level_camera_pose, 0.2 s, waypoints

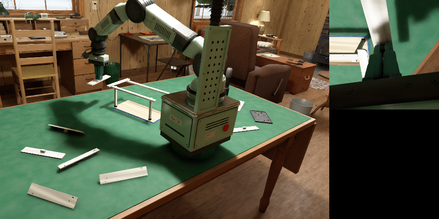R -317 454 1323, -1 100 0, -93 -1 37, 7. Camera 1392, 3 42 90, 100 -8 0
R421614581499600500407499537007

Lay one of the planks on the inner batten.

R432609586500600500411500545000
